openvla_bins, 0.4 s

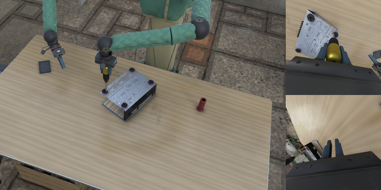R -523 -187 2007, 33 91 26, -44 -9 89, 12. L -208 -130 1730, -7 64 77, -95 -28 14, 37. Base. Camera 1554, 7 -64 -77

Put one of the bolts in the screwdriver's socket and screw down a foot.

96 122 141 178 184 175 28 128 128 128 128 128 128 3 128 128 128
